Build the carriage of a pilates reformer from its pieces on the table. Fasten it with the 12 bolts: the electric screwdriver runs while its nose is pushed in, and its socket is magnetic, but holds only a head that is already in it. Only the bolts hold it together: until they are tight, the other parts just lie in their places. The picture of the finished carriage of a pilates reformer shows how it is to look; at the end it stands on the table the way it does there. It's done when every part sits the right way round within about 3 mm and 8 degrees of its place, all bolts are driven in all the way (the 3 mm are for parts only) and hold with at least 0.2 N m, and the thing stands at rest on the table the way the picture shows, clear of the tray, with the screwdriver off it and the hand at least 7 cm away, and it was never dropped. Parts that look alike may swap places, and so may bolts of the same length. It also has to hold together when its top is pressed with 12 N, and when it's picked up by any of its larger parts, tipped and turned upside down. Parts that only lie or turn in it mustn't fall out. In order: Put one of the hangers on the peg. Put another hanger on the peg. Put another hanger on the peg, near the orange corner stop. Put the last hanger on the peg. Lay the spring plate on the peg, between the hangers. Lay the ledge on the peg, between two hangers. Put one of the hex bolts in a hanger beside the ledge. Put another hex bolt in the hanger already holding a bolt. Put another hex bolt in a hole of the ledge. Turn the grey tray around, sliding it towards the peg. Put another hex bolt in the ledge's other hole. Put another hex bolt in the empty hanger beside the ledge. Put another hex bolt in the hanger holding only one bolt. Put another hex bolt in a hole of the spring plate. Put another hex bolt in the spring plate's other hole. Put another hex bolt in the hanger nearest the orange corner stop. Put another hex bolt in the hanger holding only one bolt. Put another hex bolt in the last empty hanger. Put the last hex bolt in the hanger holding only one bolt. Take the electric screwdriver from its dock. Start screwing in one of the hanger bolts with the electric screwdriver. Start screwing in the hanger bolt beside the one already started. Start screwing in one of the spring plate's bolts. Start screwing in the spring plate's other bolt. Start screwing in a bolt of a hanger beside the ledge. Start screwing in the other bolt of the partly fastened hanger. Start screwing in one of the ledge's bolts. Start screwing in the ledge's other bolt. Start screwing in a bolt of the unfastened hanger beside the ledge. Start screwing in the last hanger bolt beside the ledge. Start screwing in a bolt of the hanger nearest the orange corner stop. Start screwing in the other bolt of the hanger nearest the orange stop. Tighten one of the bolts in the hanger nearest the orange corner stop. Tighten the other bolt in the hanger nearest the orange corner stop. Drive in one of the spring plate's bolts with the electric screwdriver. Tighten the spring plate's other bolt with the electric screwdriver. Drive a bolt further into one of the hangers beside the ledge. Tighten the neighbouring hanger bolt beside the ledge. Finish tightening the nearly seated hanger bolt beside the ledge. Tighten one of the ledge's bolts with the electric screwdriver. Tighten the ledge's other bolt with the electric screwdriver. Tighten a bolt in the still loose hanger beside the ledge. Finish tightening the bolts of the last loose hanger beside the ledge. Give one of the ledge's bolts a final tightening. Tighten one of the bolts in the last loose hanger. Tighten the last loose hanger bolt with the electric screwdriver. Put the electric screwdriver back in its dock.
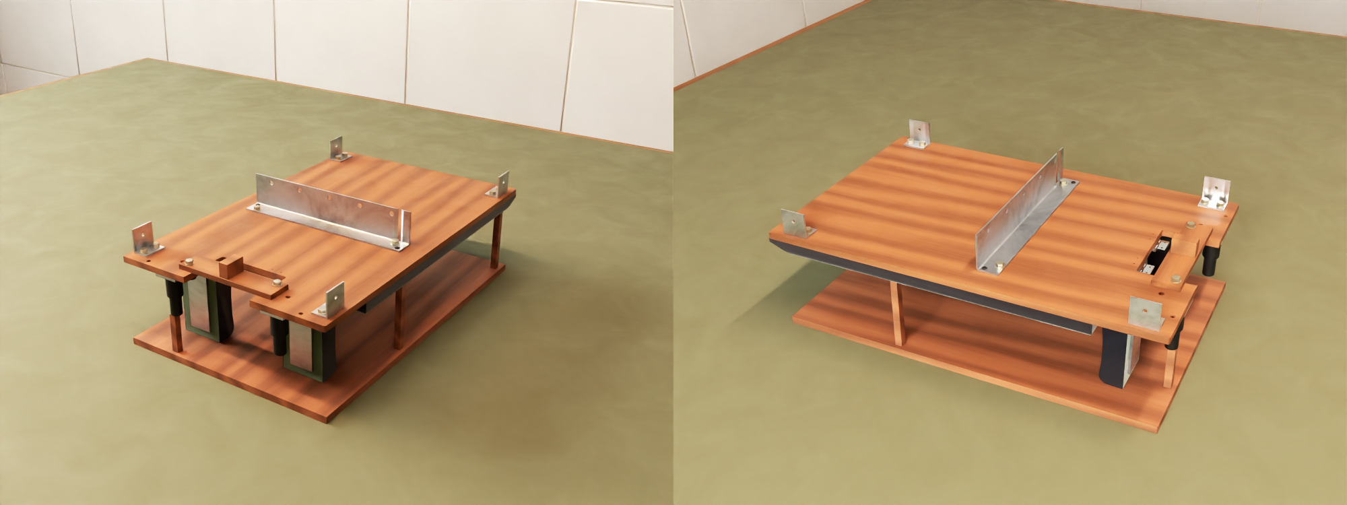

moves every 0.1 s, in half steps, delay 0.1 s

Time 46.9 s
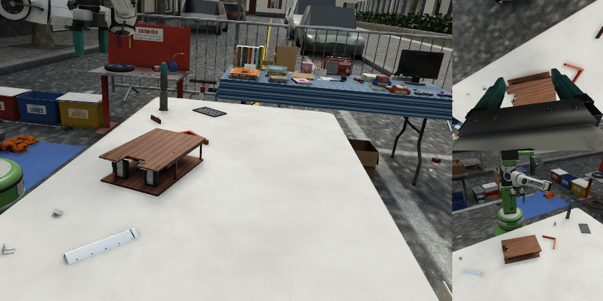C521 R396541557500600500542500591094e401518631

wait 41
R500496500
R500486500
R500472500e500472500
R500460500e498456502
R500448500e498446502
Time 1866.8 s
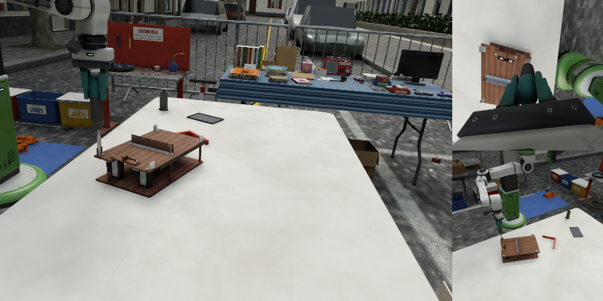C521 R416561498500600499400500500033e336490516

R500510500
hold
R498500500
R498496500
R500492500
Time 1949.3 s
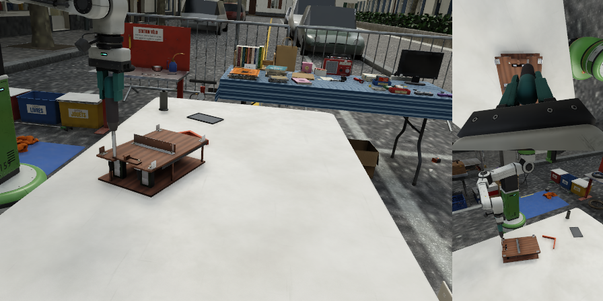C521 R428560494499600498404500529032e348491513

hold
R498504500498502502500
R498496500
R498492500498502502500
hold
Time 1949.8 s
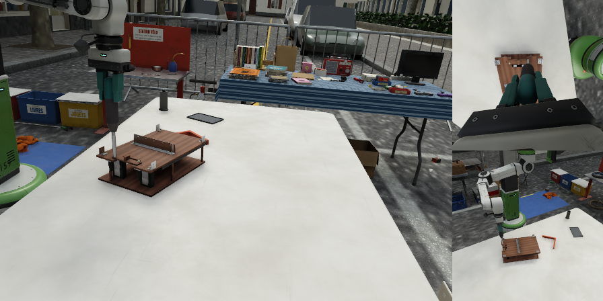C521 R427561494500600498405500531032e348491513

R500496500498502502500
hold
R498496500498502502500
hold
R498498498
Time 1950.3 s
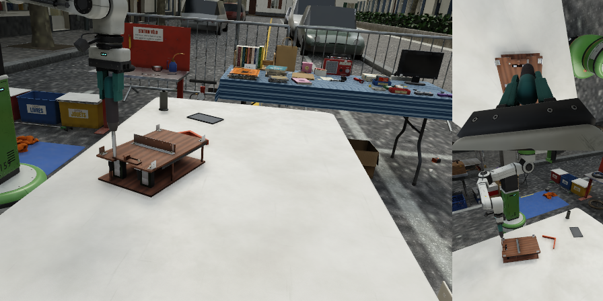C521 R427560495499600498405500532032e348491513

R498498498
R498498498498502502500
hold
R498498500498500502500
hold
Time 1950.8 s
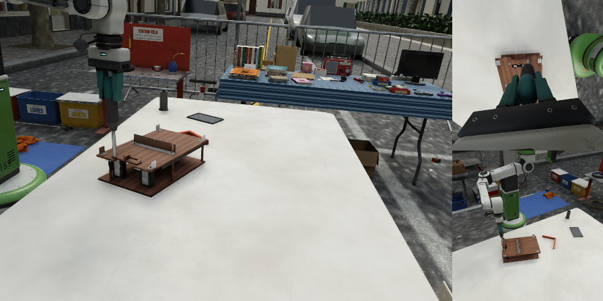C521 R427560494500600498406500533032e348491513

hold
hold
hold
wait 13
R498500498
R498502498498502502500
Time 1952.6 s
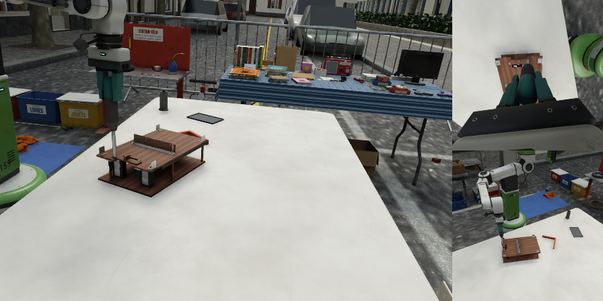C521 R427560494500600498406500533032e347491513

R498506498
R498510498498502502500
R500508498498502502500
R500502500
R498496500498502502500
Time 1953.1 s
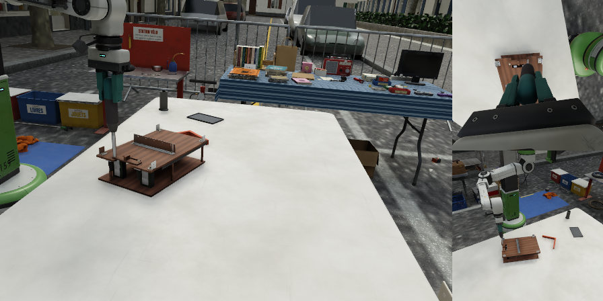C521 R427561494500600498406500535032e348492513

R498492500
R498494500498502502500
hold
R500494500498502502500
hold
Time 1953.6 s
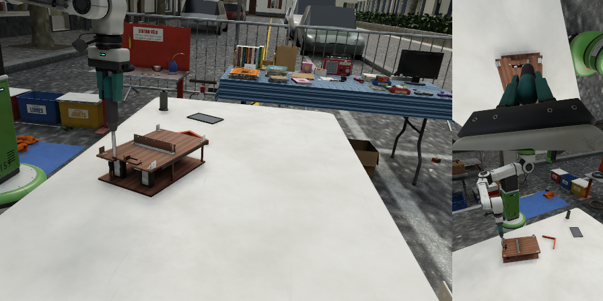C521 R427560494500600498407500536032e347491513

R500496500498502502500
hold
hold
hold
hold
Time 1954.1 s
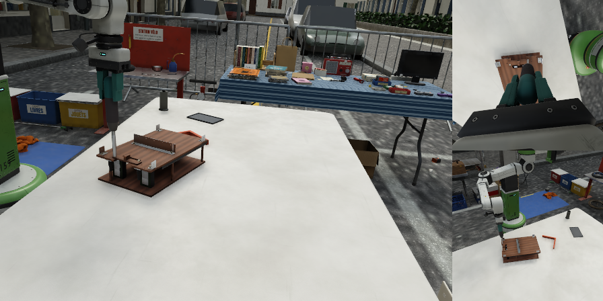C521 R427560494499600498407500537032e348491513

hold
hold
hold
R498498498
R498500498498502502500
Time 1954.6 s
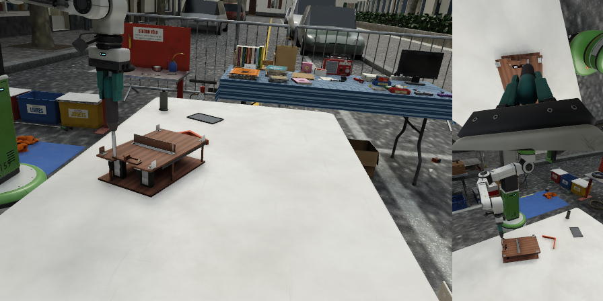C521 R427560494499600498407500537032e348491513

R498504498
R498508500498502502500
R498510500
R498510500498502502500
R498506500
